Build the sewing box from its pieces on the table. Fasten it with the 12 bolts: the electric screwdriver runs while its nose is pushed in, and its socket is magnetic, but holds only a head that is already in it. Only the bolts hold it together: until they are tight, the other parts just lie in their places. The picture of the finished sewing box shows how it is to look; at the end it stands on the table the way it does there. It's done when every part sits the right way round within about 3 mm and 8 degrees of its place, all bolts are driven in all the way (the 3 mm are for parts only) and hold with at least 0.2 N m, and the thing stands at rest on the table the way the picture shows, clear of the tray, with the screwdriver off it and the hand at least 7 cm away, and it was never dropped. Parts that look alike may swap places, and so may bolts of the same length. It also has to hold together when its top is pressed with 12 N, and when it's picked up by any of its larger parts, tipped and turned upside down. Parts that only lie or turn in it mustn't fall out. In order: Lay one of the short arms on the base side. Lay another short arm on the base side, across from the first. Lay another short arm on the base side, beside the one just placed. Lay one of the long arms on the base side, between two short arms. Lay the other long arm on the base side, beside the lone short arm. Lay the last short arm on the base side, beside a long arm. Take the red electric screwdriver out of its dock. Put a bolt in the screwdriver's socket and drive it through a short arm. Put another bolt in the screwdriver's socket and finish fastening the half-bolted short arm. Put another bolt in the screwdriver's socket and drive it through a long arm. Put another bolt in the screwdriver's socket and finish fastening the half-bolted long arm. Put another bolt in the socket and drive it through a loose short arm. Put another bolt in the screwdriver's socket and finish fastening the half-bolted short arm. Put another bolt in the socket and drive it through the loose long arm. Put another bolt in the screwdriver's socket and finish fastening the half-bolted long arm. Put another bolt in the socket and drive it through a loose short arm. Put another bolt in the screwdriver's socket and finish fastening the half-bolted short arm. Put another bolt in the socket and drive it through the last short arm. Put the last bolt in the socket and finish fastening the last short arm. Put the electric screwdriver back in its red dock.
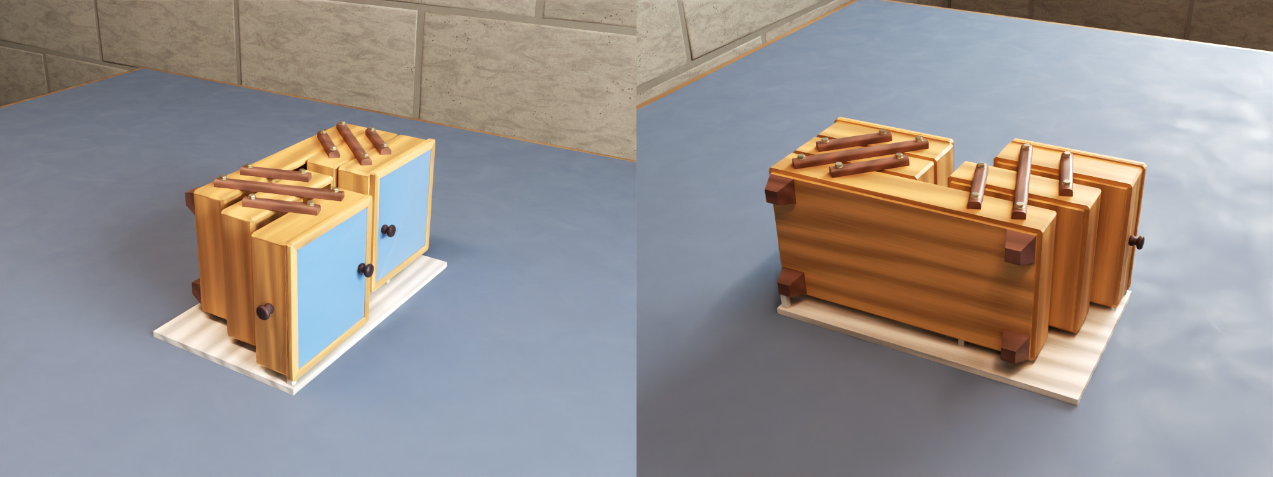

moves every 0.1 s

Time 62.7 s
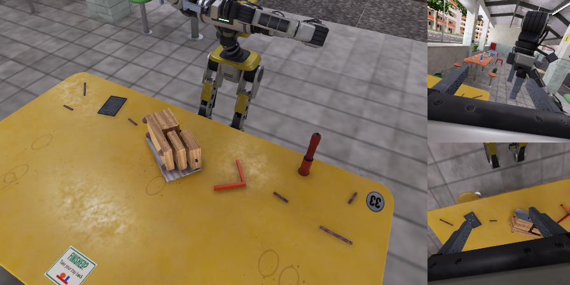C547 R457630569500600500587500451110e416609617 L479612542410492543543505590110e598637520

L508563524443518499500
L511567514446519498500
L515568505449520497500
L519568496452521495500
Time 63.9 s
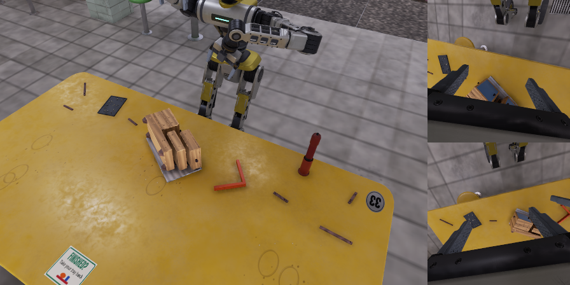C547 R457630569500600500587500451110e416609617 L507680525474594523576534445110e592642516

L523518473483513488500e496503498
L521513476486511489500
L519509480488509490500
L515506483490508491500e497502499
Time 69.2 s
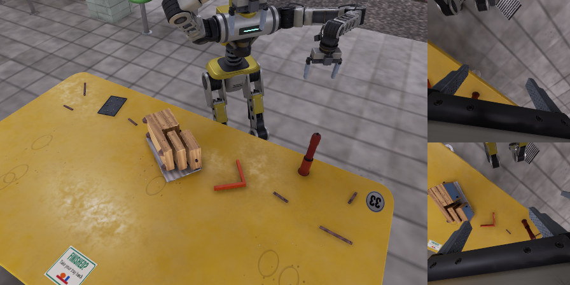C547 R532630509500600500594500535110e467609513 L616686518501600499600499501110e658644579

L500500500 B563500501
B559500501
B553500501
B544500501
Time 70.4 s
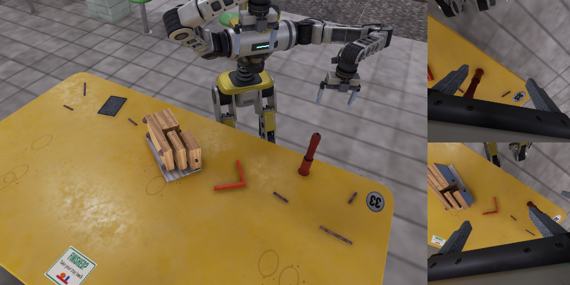C547 R532630478500600500598500521110e471609484 L617686475500600500599500487110e667643530

R486500502500505500500 L486499488500505500500 B513499443
R488500502500504500500e488499508 L487500490500504500500 B514499436
R489500503500503500500 L487501492500504500500 B514499430
R491499504500503500500 L489500494499504500500 B515499425
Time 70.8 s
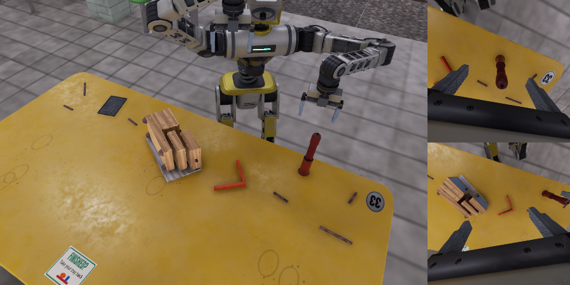C547 R512630479500600500600500496110e454609497 L593686454500600500592500462110e655643498

R493500504500503500500e493500507 L491500496499503500500 B516499421
R494500502500502500500 L492500497 B516499420
R497500502500501500500 L495500498500501500500 B516499420
B516499422
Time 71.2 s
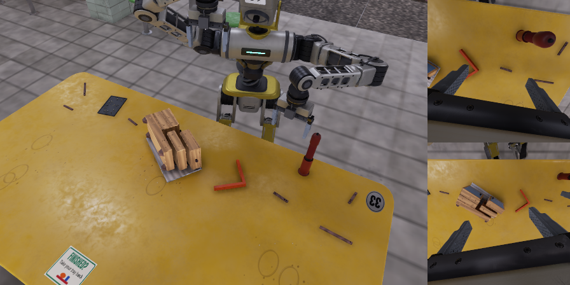C547 R493630484500600500595500470110e441609517 L564686439500600499579499439110e634642466

R500500500 L501500500500500500500 B516499425
R502500498 L504500501500499500500 B514499430
R503500496500498500500 L507500501500498500500 B513499436
R505499495500497500500 L509500501500497500500 B511499444
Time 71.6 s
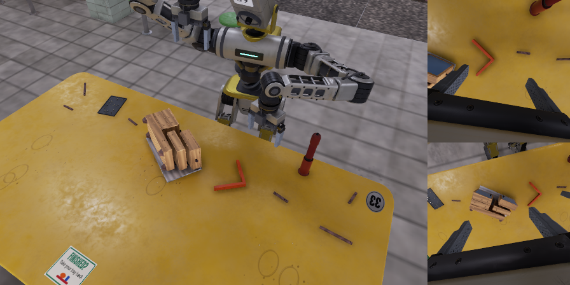C547 R479630489500600500588500452110e435609533 L542686432500600499567499425110e614643443

R506500494500497500500 L512500500500497500500 B510499453
R507500492500497500500 L514500500500497500500 B508500463
R508500491500496500500e504501486 L516499500500496500500 B506500473
R509500489500495500500 L518500499500495500500 B503500484
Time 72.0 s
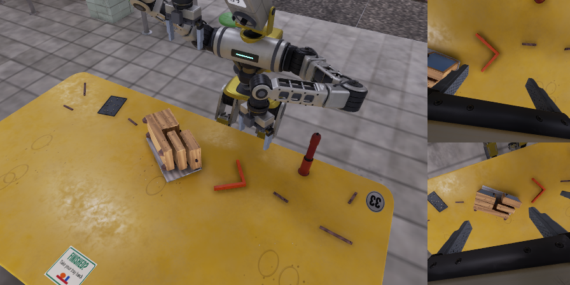C547 R476630490500600500586500448110e434609538 L535686429500600499563499422110e606643434

R509500489500495500500 L519500499500495500500
R509499490500496500500 L518500499500496500500
R507500492500497500500 L514500500500497500500
R504501495500498500500 L508500500500498500500
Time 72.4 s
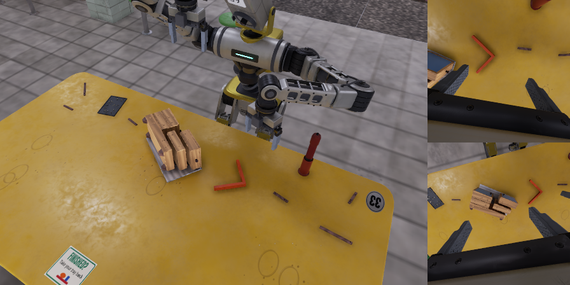C547 R479630486500600500588500453110e436608534 L541686429500600499567499426110e611644435

hold
hold
hold
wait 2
Re499502497
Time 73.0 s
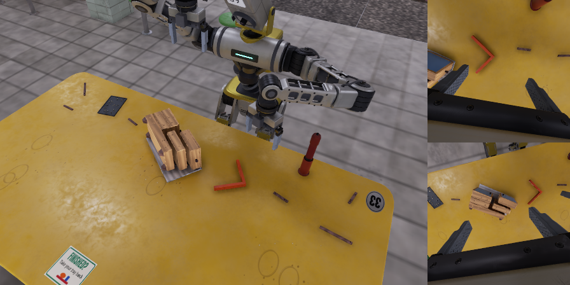C547 R479630486500600500588500453110e436608534 L542686429500600499567499426110e612644435

hold
hold
hold
hold
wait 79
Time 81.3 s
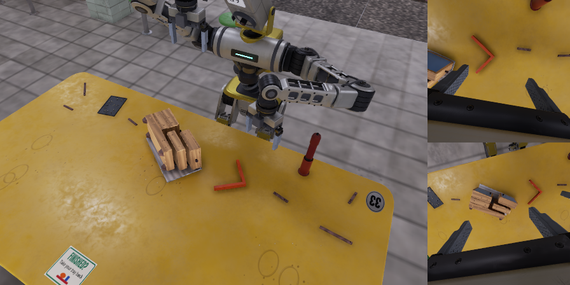C547 R479630486500600500588500453110e436609533 L542686429500600499567499426110e612644435

R499501500e501498504
R496505502500502500500e499497510
R492511505500506500460e496497517
R484521507500511500460e492500525
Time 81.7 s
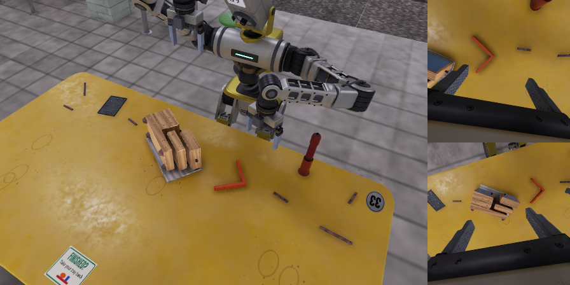C547 R476633487500600500585500448083e436608537 L542686429500600499567499426110e612644435

R477530510500514500460
R472535513500517500472e480517528
R468537514500519500500
R468538515500520500500
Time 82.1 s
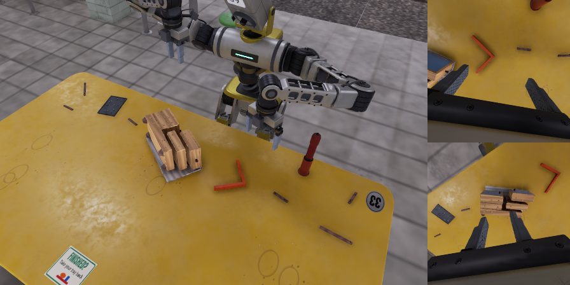C547 R464648493500600500569500428042e428614549 L542686429500600499567499426110e612644435

R469538514500520500500
R471538513500519500500
R471538513500518500500e488525525
R471539513500519500500
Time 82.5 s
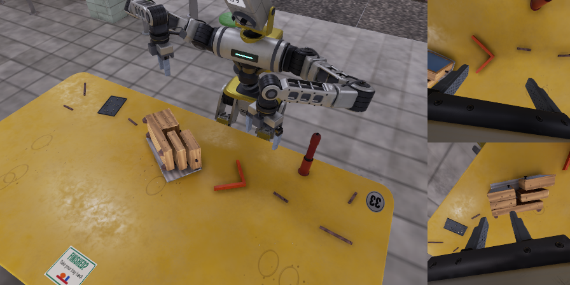C547 R451665498501600500546500411042e421626560 L542686429500600499567499426110e612644435

R470539514500519501500
R470540514500519501500
R471540513500519500500
R471540513500520500500
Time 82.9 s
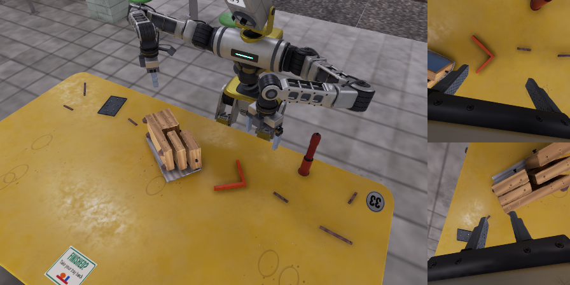C547 R438683504501600500519500402042e418639571 L542686429500600499567499426110e612644435

R470540514500520500500
R470539515501519501500
R471539515500519501500
R471539513500519500500
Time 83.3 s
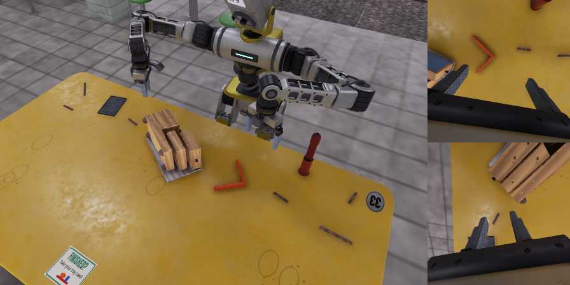C547 R426700510500600500490500401042e419651581 L542686429500600499567499426110e612644435

R470538513500519500500
R470538513500519501500
R470538513500519501500
R470539514500519500500
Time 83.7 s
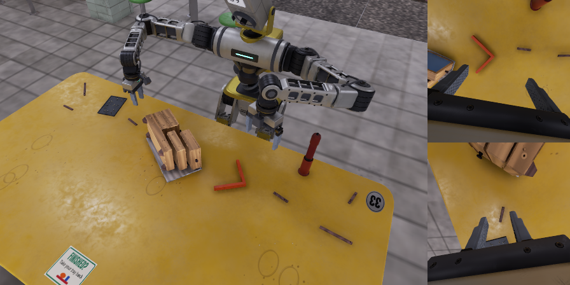C547 R413716516500600500462500408042e421657587 L542686429500600499567499426110e612644435

R469540515500519500500
R470540515500519501500
R471539514500519501500
R476535511500515501500
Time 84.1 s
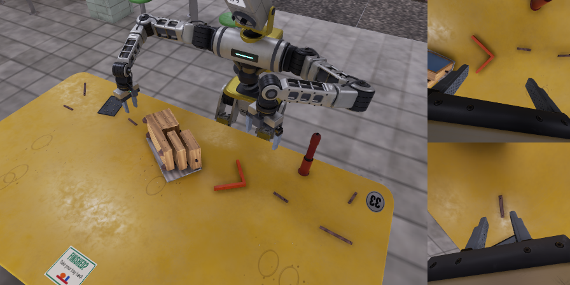C547 R400733522500600501438500422042e422659588 L542686429500600499567499426110e612644435

R482529508500511500500
R490521504499507500500
R496512501
R499505500
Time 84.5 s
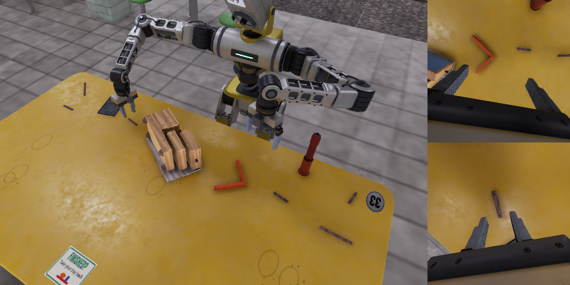C547 R396741524500600500432500427042e421658586 L542686429500600499567499426110e612644435

hold
hold
hold
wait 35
R501502500
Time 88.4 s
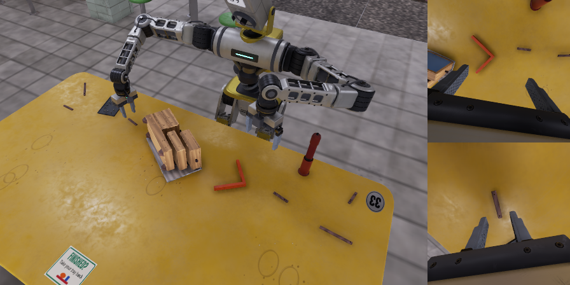C547 R396741524500600500432500427042e421658586 L542686429500600499567499426110e612644435

R501504499
R501509499501500500478
R502514498
R503518498
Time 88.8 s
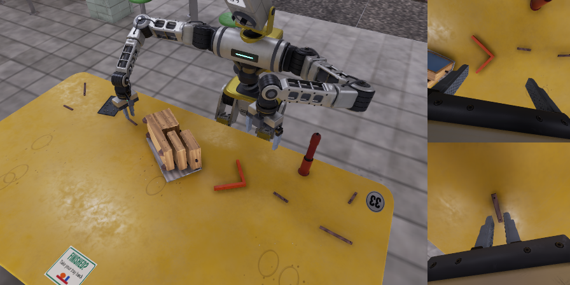C547 R397746523500600501432500427020e420658584 L542686429500600499567499426110e612644435

R503518498
R502516499e498504494
R501512499
R500509500
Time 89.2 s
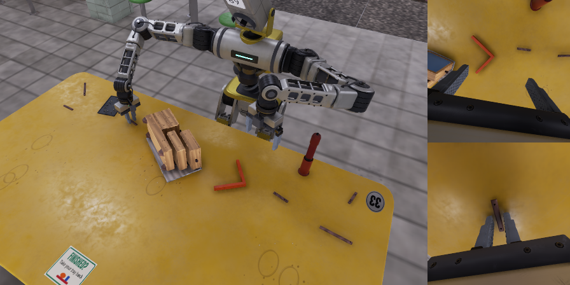C547 R398752523500600501432500427020e418659580 L542686429500600499567499426110e612645435

R500505500
R500503500
hold
R500501500
R500501500500500500480
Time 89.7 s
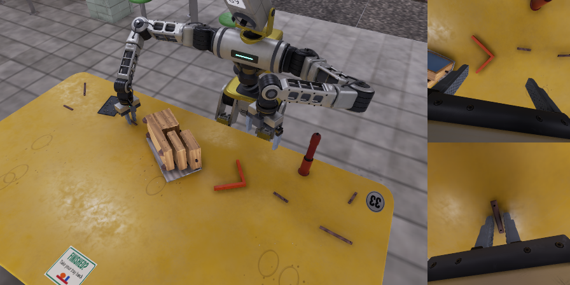C547 R398753523500600500432500427020e418659579 L542686429500600499567499426110e612645435

hold
hold
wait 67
L499500501
R501498501 L494500504500502503500
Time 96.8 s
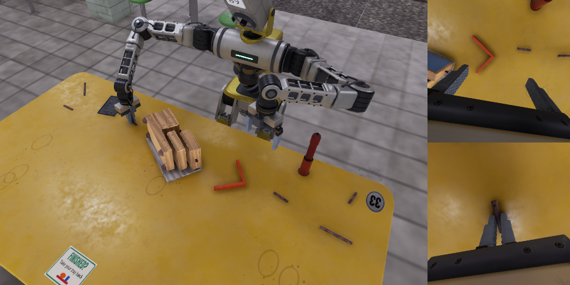C547 R398753523500600500432500427010e418659579 L541686429500600499567500426110e612645435

R501492500 L486500509501505506500
R501483499500501499500 L475501516502508510500
R502476498499503497500 L465502523503511514500
R505468498499505492500 L460503528503513517500
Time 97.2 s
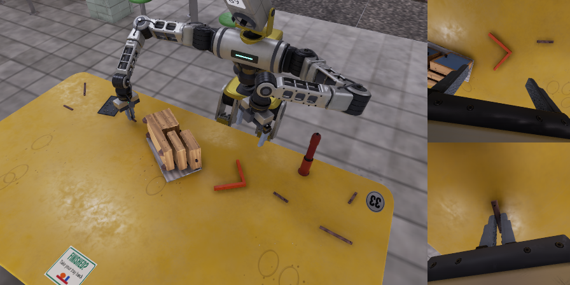C547 R399745522503600500430502429010e419659583 L529687437483599504556512418110e610647434

R509463496499508487500 L459503530503514519500
R515462493498511482500 L459501531502513520500e492509497
R520464490498512478500 L458499531501513520500
R527467486499513476500 L457498531499513520500
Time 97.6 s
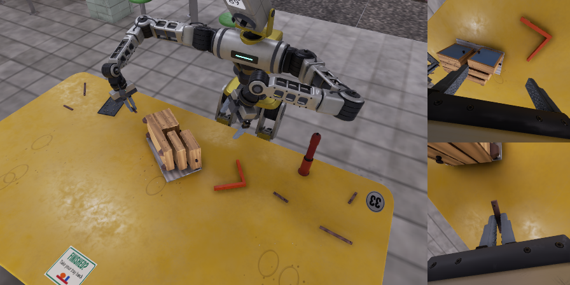C547 R406729519530595494422521441010e420659585 L511687450458590512532527409110e605651432

R532470482501513475500 L457498530499513521500
R536473479502513475500 L456498530498512522500
R538475477502513475500 L455497530497512522500e479514496
R537476477503512475500 L455497532496512522500
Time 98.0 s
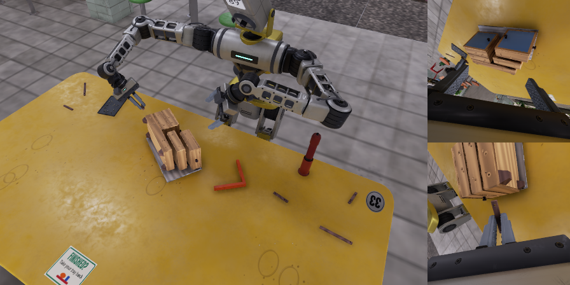C547 R421718510560579488425550457010e418658581 L493686463435574518506529405110e597657430

R536475477504511474500 L456498532496511522500
R536473476505510474500 L456500531495509523500
R535473477506509475500 L456502529494508523500
R531475480505507477500 L457504529493507523500
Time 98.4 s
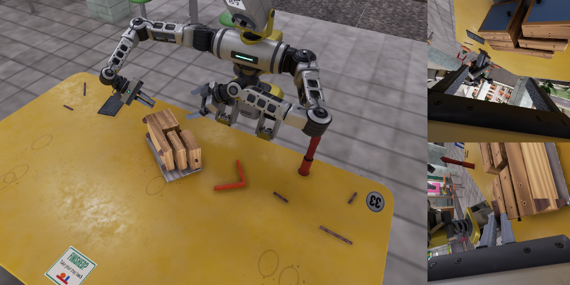C547 R436706500583553483444578471010e417657574 L474686477418551524484520403110e584666430

R525478484505506480500 L459506529493506523500
R517483489504504486500 L463507528493506522500
R511489493502502492500 L468507525494505519500
R505495496500501496500 L476506517495503514500
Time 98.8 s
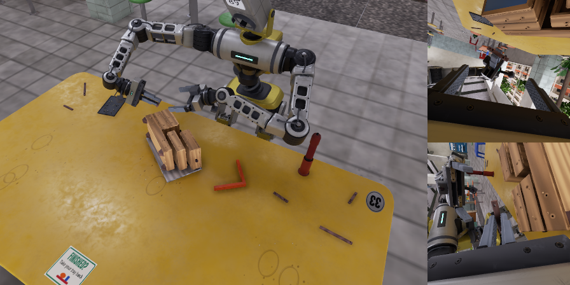C547 R443700495590538481458588478010e416657571 L459689488408528528472505404110e572683435

L484504510497501509500
L493502504
L498501501500500501500
hold
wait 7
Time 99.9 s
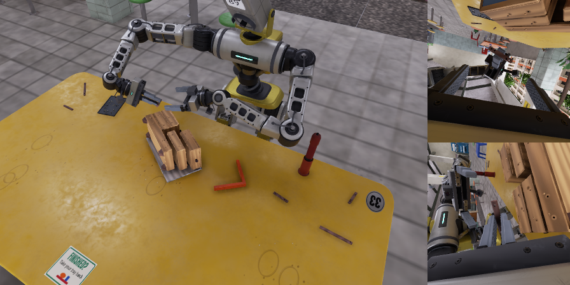C547 R443700495591538480458588477010e416657571 L456690490407523528472502404110e569688438

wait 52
L501500500
R500501499499499503500 L505500497502499498500
R500502498497498506500 L510499492504498496460
R501504496494495512500 L519497484508495492460
